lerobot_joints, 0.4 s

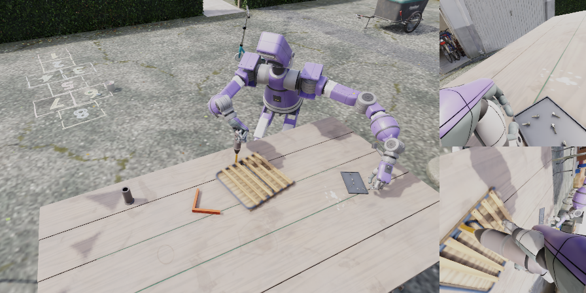R joints 100 19 -37 81 74 -86 -106, 655 -26 181, 73 24 -64, -56 75 -36, 0, tips 70 93 79, 21 38 85, 5 39 74, -12 43 47. L joints 107 82 -90 54 -47 46 151, 503 614 32, 8 -30 -95, -97 -23 -1, 4, tips 18 -33 106, 18 -61 108, 7 -44 74, -10 -40 66. Torso joints 297. Base. Camera 1641 343 1063, -69 -33 -64, -42 91 -1
{"right_j1.pos": 100.5, "right_j2.pos": 19.3, "right_j3.pos": -37.4, "right_j4.pos": 81.1, "right_j5.pos": 74.1, "right_j6.pos": -85.8, "right_j7.pos": -106.1, "right_grip.pos": 0, "right_thumb_x.pos": 70.0, "right_thumb_y.pos": 93.2, "right_thumb_z.pos": 78.9, "right_index_x.pos": 21.0, "right_index_y.pos": 38.1, "right_index_z.pos": 84.7, "right_middle_x.pos": 4.9, "right_middle_y.pos": 38.9, "right_middle_z.pos": 74.0, "right_ring_x.pos": -12.5, "right_ring_y.pos": 42.6, "right_ring_z.pos": 47.1, "left_j1.pos": 107.2, "left_j2.pos": 82.4, "left_j3.pos": -89.9, "left_j4.pos": 53.5, "left_j5.pos": -46.7, "left_j6.pos": 46.5, "left_j7.pos": 151.1, "left_grip.pos": 4, "left_thumb_x.pos": 17.7, "left_thumb_y.pos": -32.8, "left_thumb_z.pos": 106.5, "left_index_x.pos": 18.1, "left_index_y.pos": -60.7, "left_index_z.pos": 108.2, "left_middle_x.pos": 6.6, "left_middle_y.pos": -43.6, "left_middle_z.pos": 73.8, "left_ring_x.pos": -10.2, "left_ring_y.pos": -40.0, "left_ring_z.pos": 66.1, "t1.pos": 296.9, "forward.pos": 0.0, "left.pos": 0.0, "turn_left.pos": 0.0}

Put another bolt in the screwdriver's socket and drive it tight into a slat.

{"right_j1.pos": 99.9, "right_j2.pos": 19.5, "right_j3.pos": -37.4, "right_j4.pos": 81.3, "right_j5.pos": 73.9, "right_j6.pos": -85.2, "right_j7.pos": -106.5, "right_grip.pos": 0, "right_thumb_x.pos": 64.6, "right_thumb_y.pos": 95.4, "right_thumb_z.pos": 80.7, "right_index_x.pos": 21.0, "right_index_y.pos": 36.5, "right_index_z.pos": 79.1, "right_middle_x.pos": 5.3, "right_middle_y.pos": 40.0, "right_middle_z.pos": 68.2, "right_ring_x.pos": -13.1, "right_ring_y.pos": 45.3, "right_ring_z.pos": 46.4, "left_j1.pos": 107.2, "left_j2.pos": 82.3, "left_j3.pos": -89.9, "left_j4.pos": 53.4, "left_j5.pos": -46.7, "left_j6.pos": 46.5, "left_j7.pos": 151.1, "left_grip.pos": 4, "left_thumb_x.pos": 17.8, "left_thumb_y.pos": -32.7, "left_thumb_z.pos": 106.5, "left_index_x.pos": 18.1, "left_index_y.pos": -60.8, "left_index_z.pos": 108.2, "left_middle_x.pos": 6.6, "left_middle_y.pos": -43.6, "left_middle_z.pos": 73.9, "left_ring_x.pos": -10.2, "left_ring_y.pos": -40.0, "left_ring_z.pos": 66.2, "t1.pos": 296.8, "forward.pos": 0.1, "left.pos": 0.0, "turn_left.pos": 0.0}
